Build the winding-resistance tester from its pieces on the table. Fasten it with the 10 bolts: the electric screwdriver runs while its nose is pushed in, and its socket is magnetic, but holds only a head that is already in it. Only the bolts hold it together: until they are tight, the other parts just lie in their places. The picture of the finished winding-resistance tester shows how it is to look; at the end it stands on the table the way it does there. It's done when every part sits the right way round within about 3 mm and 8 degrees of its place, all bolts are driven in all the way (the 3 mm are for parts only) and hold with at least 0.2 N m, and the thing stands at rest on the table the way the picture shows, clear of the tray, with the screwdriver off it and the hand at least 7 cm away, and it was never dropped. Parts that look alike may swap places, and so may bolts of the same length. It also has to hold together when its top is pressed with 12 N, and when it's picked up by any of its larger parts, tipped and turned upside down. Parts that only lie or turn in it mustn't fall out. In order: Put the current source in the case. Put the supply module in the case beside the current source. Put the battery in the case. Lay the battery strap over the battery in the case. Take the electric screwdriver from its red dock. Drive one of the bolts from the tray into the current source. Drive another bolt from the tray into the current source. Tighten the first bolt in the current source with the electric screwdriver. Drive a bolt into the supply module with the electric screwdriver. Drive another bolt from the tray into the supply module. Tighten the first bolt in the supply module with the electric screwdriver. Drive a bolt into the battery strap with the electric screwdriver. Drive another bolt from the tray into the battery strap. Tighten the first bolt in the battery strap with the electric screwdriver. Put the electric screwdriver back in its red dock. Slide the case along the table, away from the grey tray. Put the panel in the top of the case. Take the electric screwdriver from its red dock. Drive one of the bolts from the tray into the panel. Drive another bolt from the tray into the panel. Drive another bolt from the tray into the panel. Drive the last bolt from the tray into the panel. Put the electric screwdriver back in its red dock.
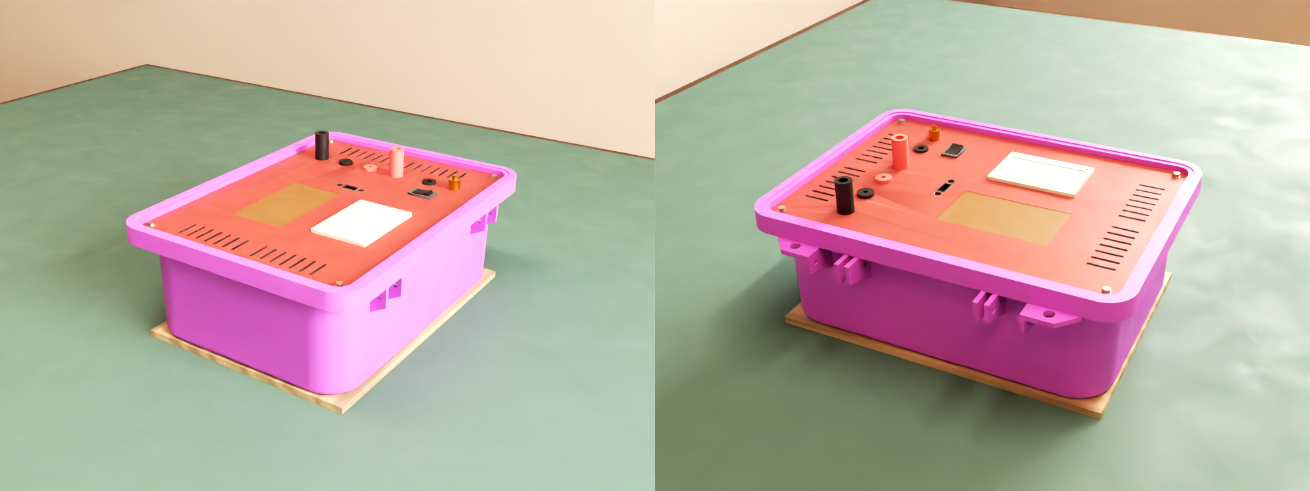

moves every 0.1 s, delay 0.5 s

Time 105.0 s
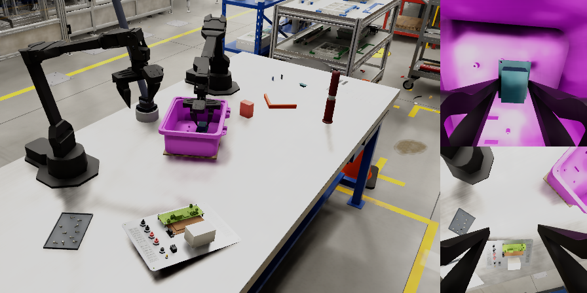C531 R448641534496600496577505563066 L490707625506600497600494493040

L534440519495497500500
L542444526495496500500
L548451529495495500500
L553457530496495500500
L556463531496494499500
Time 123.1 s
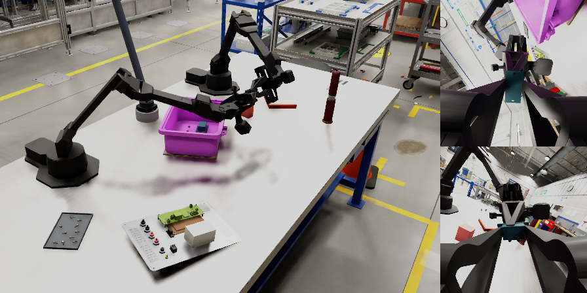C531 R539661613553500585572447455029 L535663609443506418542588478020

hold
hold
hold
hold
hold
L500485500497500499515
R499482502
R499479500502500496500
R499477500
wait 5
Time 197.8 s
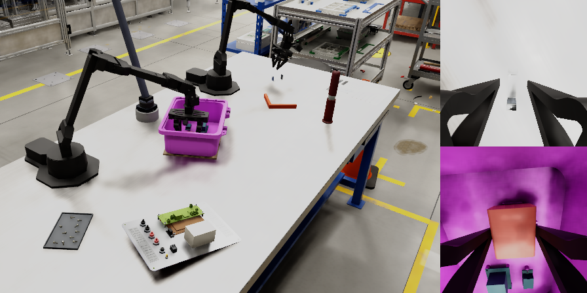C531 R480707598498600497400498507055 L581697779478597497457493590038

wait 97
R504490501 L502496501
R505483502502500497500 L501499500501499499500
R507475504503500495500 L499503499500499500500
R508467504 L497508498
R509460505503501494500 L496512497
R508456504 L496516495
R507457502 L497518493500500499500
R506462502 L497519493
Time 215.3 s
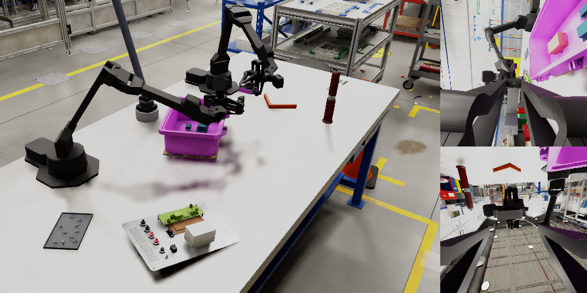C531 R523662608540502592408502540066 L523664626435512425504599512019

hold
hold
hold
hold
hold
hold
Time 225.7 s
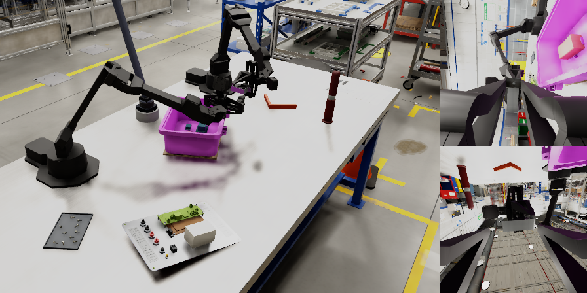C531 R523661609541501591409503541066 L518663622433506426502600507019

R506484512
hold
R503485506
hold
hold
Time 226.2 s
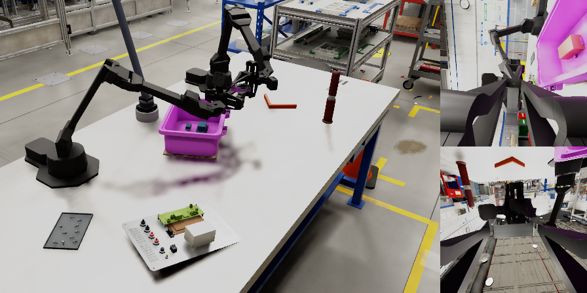C531 R524660617546499589411503546066 L518663622432506427502600507019

hold
hold
hold
hold
hold
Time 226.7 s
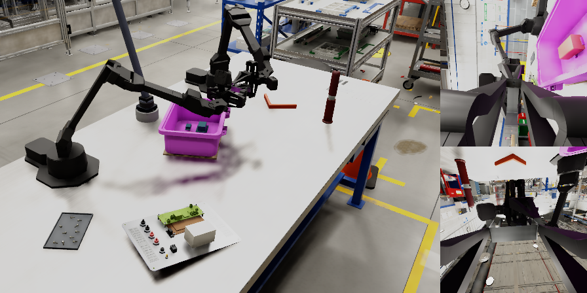C531 R526659619547499588412503547066 L518663622432506427502600507019

R499488503
R498490502
R498491502
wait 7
R498492501501500498460
R498491501501500498460
R498491501501500498460
R498490502501500498460
R499490501501500498490
R499490501501500498490
R499490501501500498490
hold
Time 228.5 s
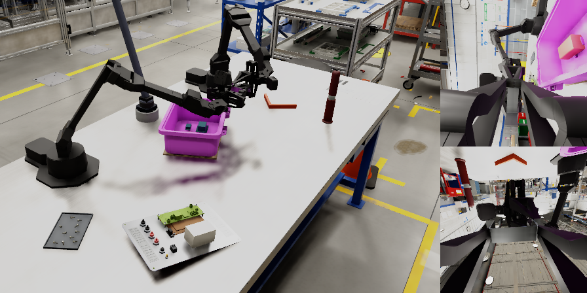C531 R526659619547499588412503547057 L518663622432506427502600507019

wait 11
R499489501 L501488500497500499515
R498484501501500497500
R498479500 L501488499
R498478500502500496500
hold
hold
hold
hold
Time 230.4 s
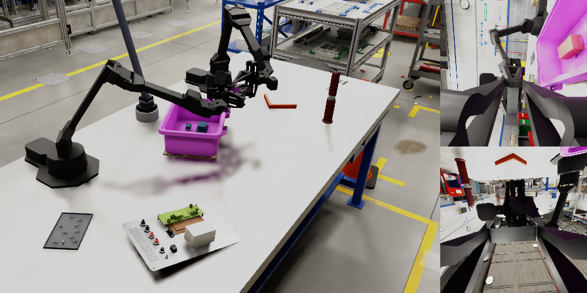C531 R526659619547499588412503547056 L518663622432506427502600507028

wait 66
R497477497 L502488502
R495475493 L505487506
R491475487500499496500 L510486512
R485476481497498497500 L518486519498499500500
R477480478492494499500 L526482524499497501529
R467487479484489502500 L533476525500494502500
R457495483475484504500 L540468523502491503500
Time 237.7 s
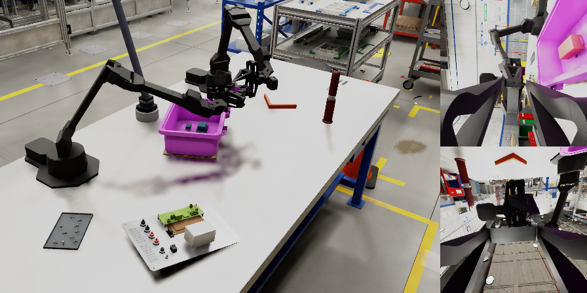C531 R526659619547498588412503547056 L518662622432506427502600507034

R449501487466480506500 L548459519503487505500
R445508488459479507500 L555456517506483508500
R446514485455481509500 L561456517508480511500
R448518482453483508500 L565460518509479513500
R450522480451486508500 L567466521510478516500
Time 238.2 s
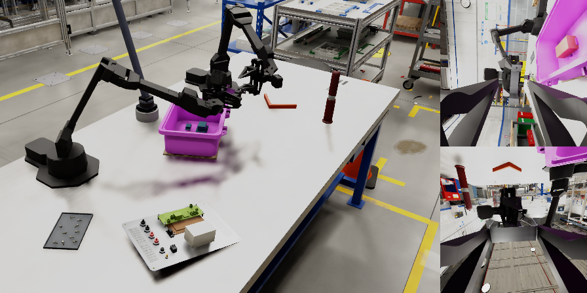C531 R520660614542507591409503541056 L524661628434507426500600509046

R453526479450489506500 L568471523510477518500
R459528479449492502500 L568474526510477519500
R466529480451494498500 L568478528509476521500
R472532482453494496500 L568484529508476522500
R480529484460495495500 L567488531507476523500
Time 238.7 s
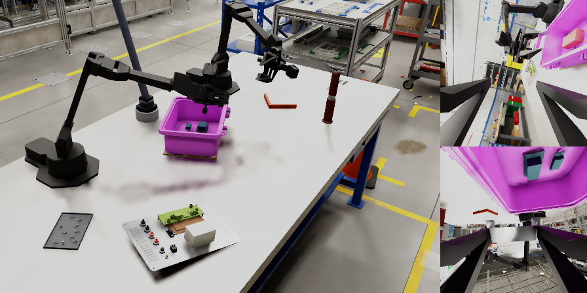C531 R500671609511558581401497516056 L545652634450509414481596522063

R489521488470496494500 L566488534506476524500
R496515492480497495500 L566490536505476524500
R500507495489498496500 L565490538504476524500
L563493539502476524500
L561496540501475525500
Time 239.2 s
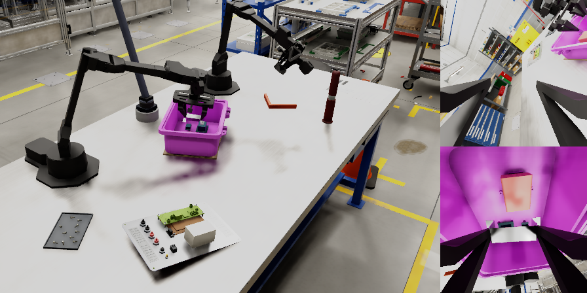C531 R483688602495596527401493509056 L572649642474515405444578528063

L558501541500476526500
L556506541500476526500
L551511539499478524500
L546513536499479522500
L537512529498483518500
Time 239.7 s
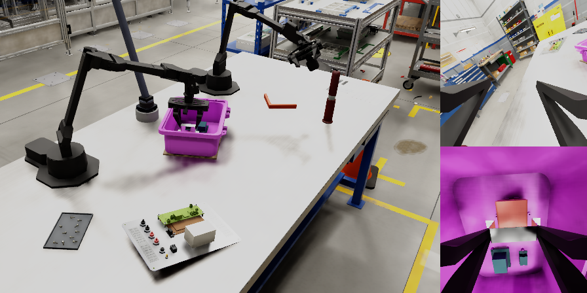C531 R480695598498600498400498506056 L596648655499521402414549511063

L528508522499487513500
L519503514499492507500
hold
L507493504499498500500
hold
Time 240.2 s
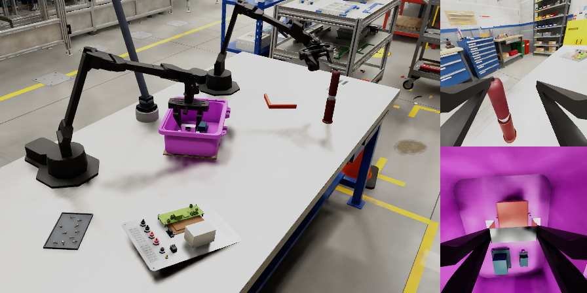C531 R480695598498600497400499506056 L617655669520528406402512483063

hold
hold
hold
hold
hold
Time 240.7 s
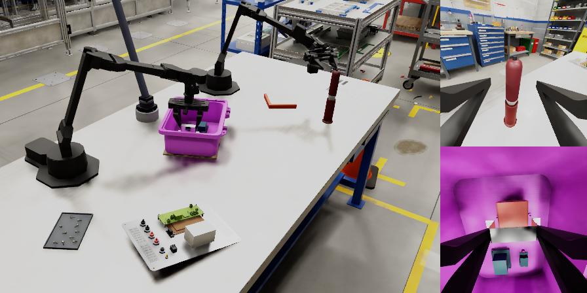C531 R480695598498600497400499506056 L624661674526532409404498472063

hold
hold
L504488501
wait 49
R500496503
R500498502
R500502502
R500507502
R500511503
R500514503
R500513503
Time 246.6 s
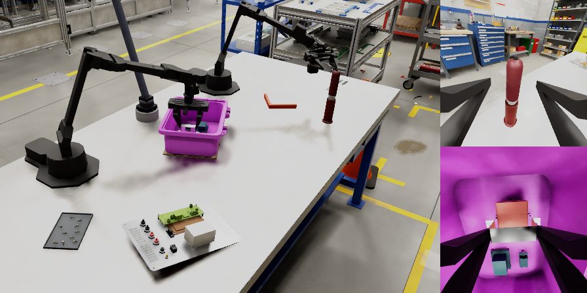C531 R480696598498600497400498506056 L624661674526532409404498472063

R500511503
R500507503
hold
hold
hold
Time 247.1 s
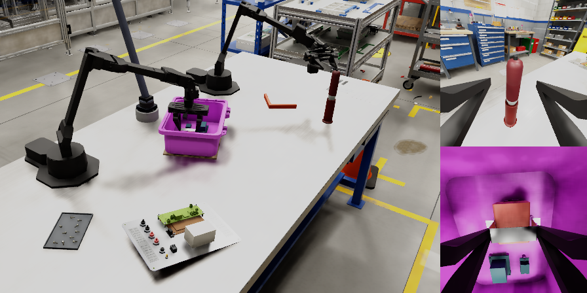C531 R480701598498600497400499506056 L624661674526532409404498472063

hold
hold
hold
hold
hold
hold
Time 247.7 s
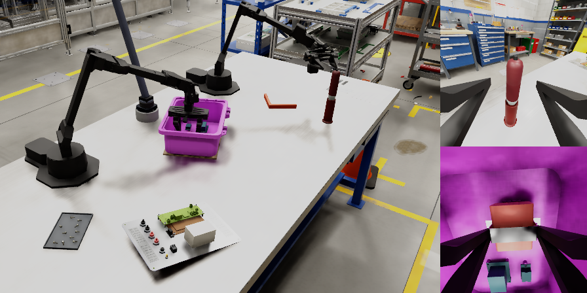C531 R480704598499600497400499506056 L624661674526532409404498472063

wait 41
R501496503
R500500503
R500503502
hold
hold
hold
hold
hold
hold
hold
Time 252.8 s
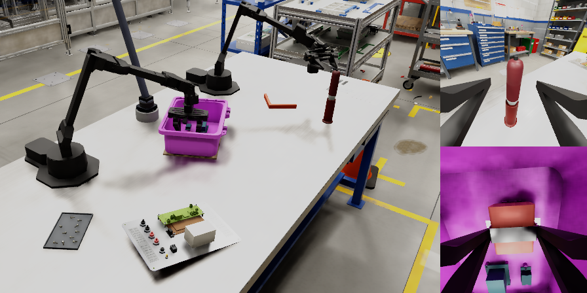C531 R480706598499600497400499506056 L624661674526532409404498472063

hold
R501497502
R501498502
hold
R501498503
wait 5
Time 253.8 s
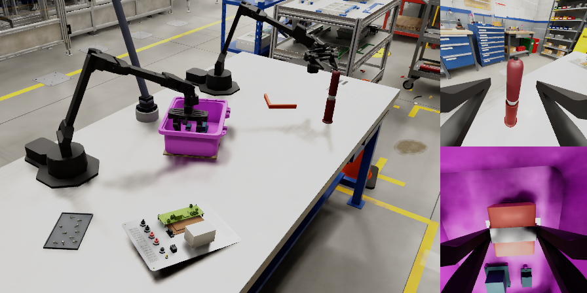C531 R480706598499600497400499506056 L624661674526532409404498472063

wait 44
R501496503501500498514
R501495502501500498509
R500494502
hold
hold
hold
hold
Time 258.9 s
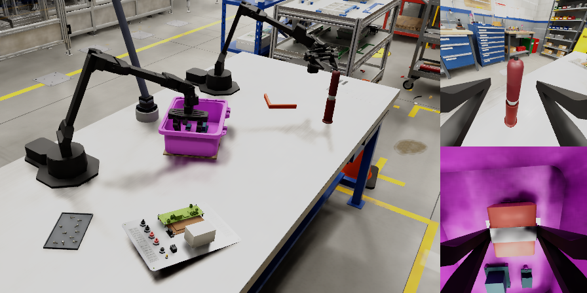C531 R480707598499600497400499506062 L624661674526532409404498472063

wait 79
R502491503501500498500
hold
hold
hold
R503491503
hold
hold
hold
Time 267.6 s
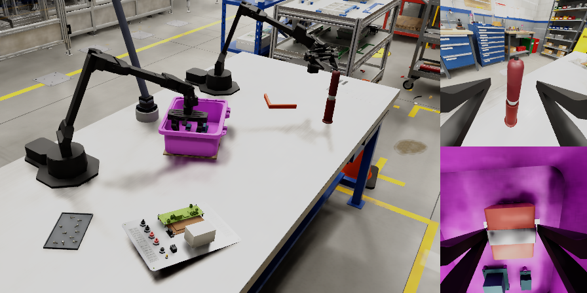C531 R479707598498600497400498506065 L624661675526532409404498471063

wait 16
R504487503 L502489497
R506480504502500496500 L503489491498500497500
R507473505503500495500 L505490484
R508465505 L507491474498501497500
R507456502503501494500 L508492468
R506449495503503494500 L509494464
R503444486503504494460 L509494465
R499442475502505495460 L509494469
R497442464502506495460 L508492475
R493447454502508495460 L507491481
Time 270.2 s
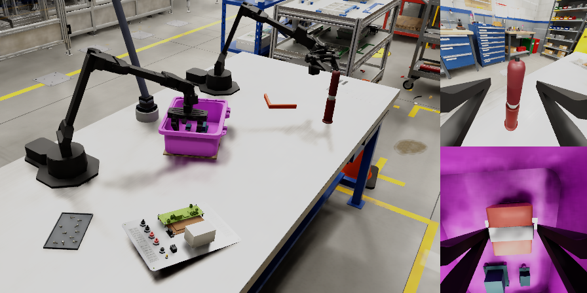C531 R479704598498600497400498506065 L626662671527532409404498471063

R491454446502509495467 L506489487
R490461440501511495500
R489467436501513495500 L503486494497500497500
R487472434501514496500 L502486496
R485477433501515496500
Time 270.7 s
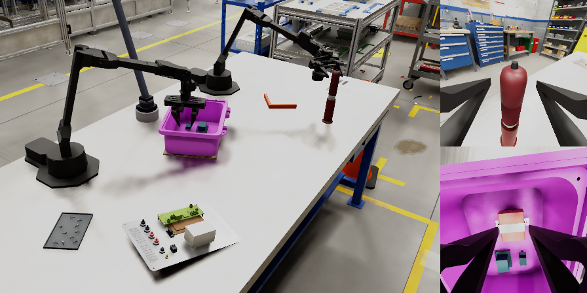C531 R478689591501600498401501511037 L627664659526532409404498472063

R482483432500516496500
R479489433500517497500
R476493435500517497500
R475496436500518497500
R475498436500518497500
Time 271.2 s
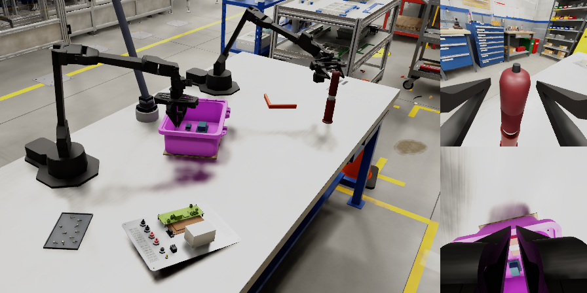C531 R472678568503600498404504526007 L628665657526531409404498472063

R476499436499518497500
R476500436499519498500
R474500436499519498500
R472500437499519498500
R469500439499519498500
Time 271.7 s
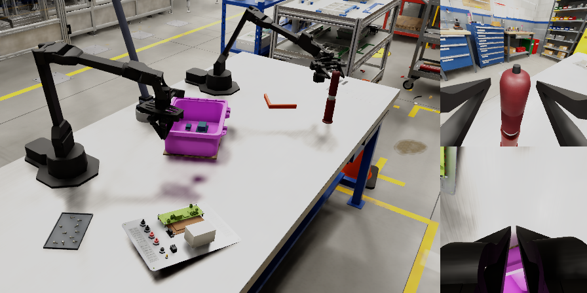C531 R463677543504600497412505548007 L628664657526531409404498472063

R465500441499519498500
R462500444498520498500
R460501446498520498500
R458502448498521498500
R456503449499521499500
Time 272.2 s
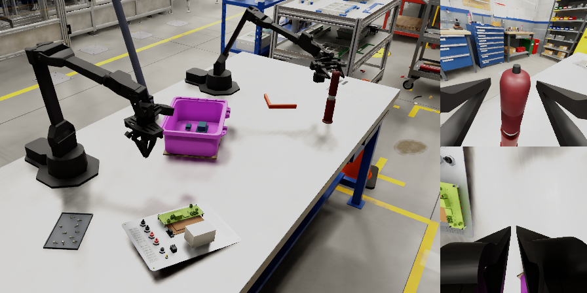C531 R452679519502600496427505569007 L628664657526531409404498472063

R456502448498521499500
R457500447498520498500
R458503448498520499500
R458508448498519499500
R459513449498518499500
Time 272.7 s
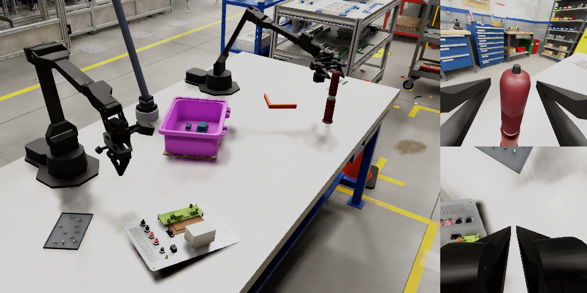C531 R436682498501600495449505586007 L628664657526530409404498472063

R460520451499516500500
R462526453500515500500
R466532455501513500500
R471537458501511500500
R478539462501509500500
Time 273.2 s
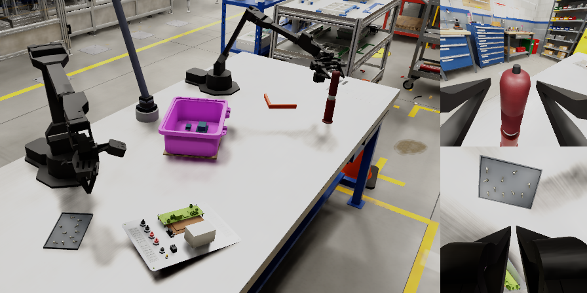C531 R418685480499600494474505596007 L628664657526530409404498472063

R484535468500507500500
R490527475500505500500
R494516481
hold
R499499490
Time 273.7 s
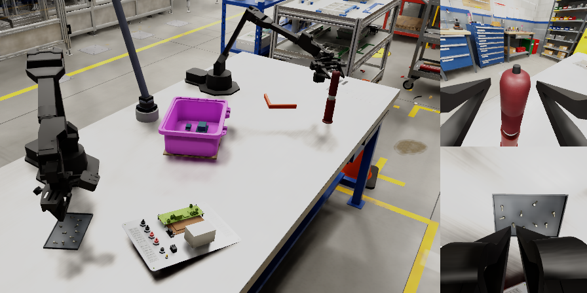C531 R402699465497600498492501600007 L628664657526530408404498472063

hold
hold
hold
hold
hold
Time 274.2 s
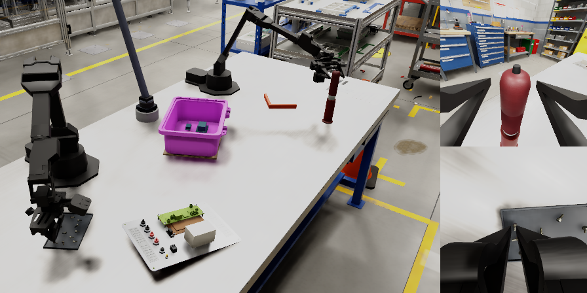C531 R399710460496600501498499600007 L628664657526530408404498472063

hold
L501488497499500498460
L501488497499500498460
L501488497499500498460
L500487497499500497460
L500487497498500497460
L501487497498500497465
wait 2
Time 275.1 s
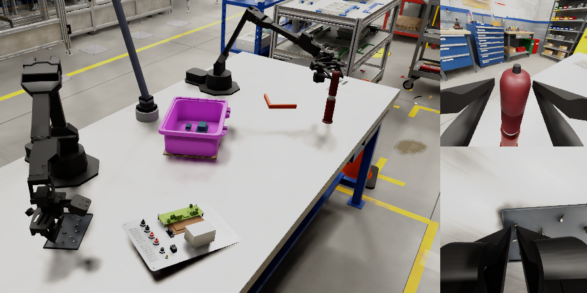C531 R399710459496600501498499600007 L628665657526531409404498472048

R500495493
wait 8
L500483498
L500470498497500495500
L500458499496500494500
L499451499
L499444499496500493500
L498435498
L499428498
L498421499495499492500
L496415499
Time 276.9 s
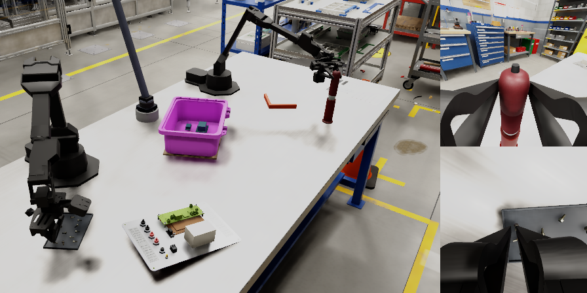C531 R399710459496600501498499600007 L628665657526531409404498472035

L495411500
L494410500496499492500
L494413500
L493419500
L492429500496500491500
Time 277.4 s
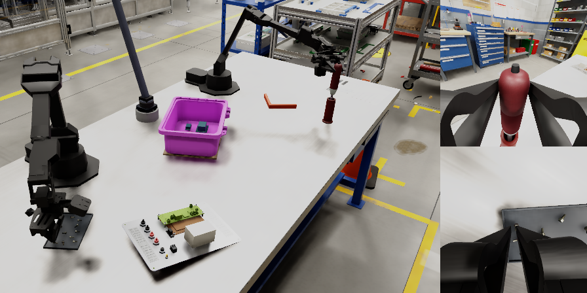C531 R399710459496600501498499600007 L629655657527531409404497471035

L491439501
hold
hold
L491459501
hold
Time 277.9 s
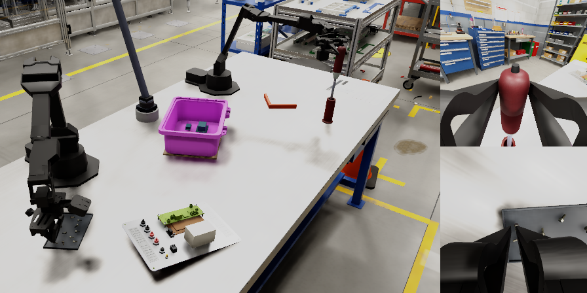C531 R399710459496600501498499600007 L630636657529530409405497469035

hold
hold
hold
hold
hold
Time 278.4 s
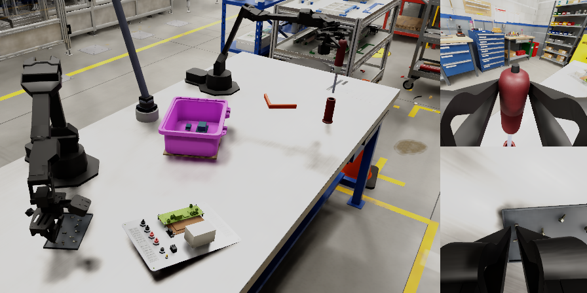C531 R399710459496600501498499600007 L630631657529529409405499469035

hold
hold
hold
hold
hold
hold
L491462501496500494500
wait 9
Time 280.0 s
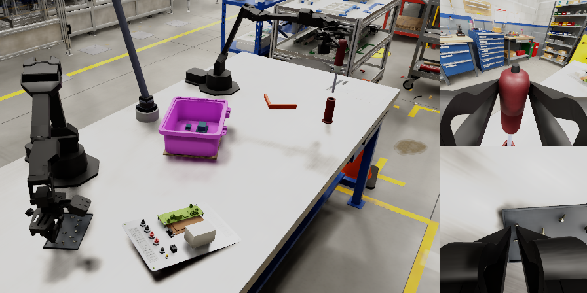C531 R399710459496600501498499600007 L630630657529529409405498469035

hold
hold
hold
hold
hold
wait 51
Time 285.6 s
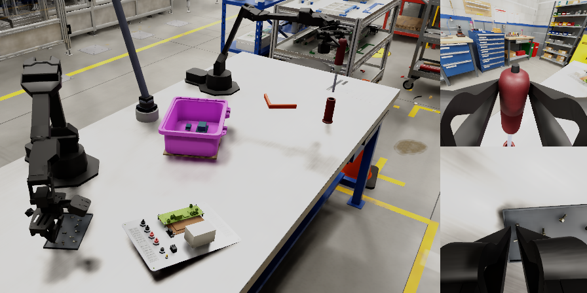C531 R399710459496600501498499600007 L630630657529529409405499469035

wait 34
R501496496 L492468501
R503499498 L493471501
R505502500 L494474501497500495500
R507504504 L495477501497500496500
R508505505 L496479501
R507503504
hold
hold
hold
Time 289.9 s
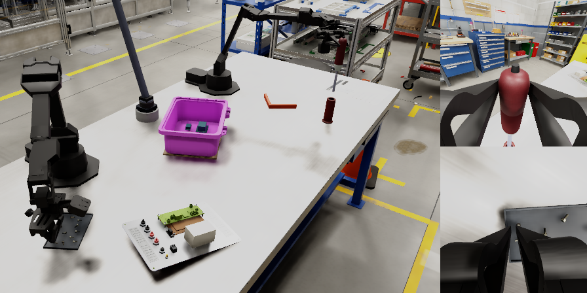C531 R399710458496600500498500600007 L630629657529529409405499469035

hold
hold
hold
hold
hold
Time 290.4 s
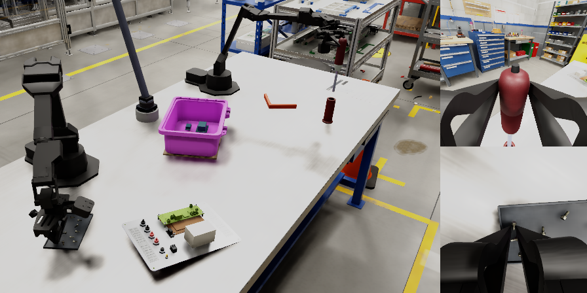C531 R400712460496600500498500600007 L630629657529529409405499469035

hold
R501497499
R500496498
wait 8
R500497496
R500500495
R500501494
R500500493
hold
hold
hold
hold
hold
R500498494
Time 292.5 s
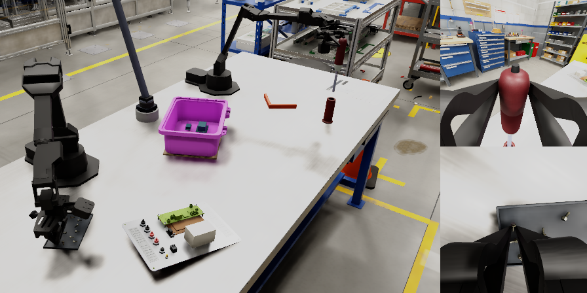C531 R400713460496600501498499600007 L630629657529529409405499469035

R500498494498500499492
hold
hold
hold
hold
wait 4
